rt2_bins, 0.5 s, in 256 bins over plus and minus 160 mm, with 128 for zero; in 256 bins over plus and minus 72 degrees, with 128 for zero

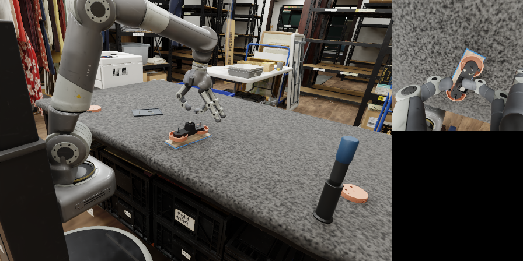R 520 -116 108, -2 10 -99, 20 -97 -10, 17, tips 0 -22 158, 30 124 157, 0 19 160, -30 125 157. Base. Camera -236 -680 427, 75 53 -40, 60 -80 7

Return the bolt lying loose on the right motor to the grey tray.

0 127 101 104 130 129 138 226 128 128 128 128 128 128 128 128 128 128 128 128 128 128 128
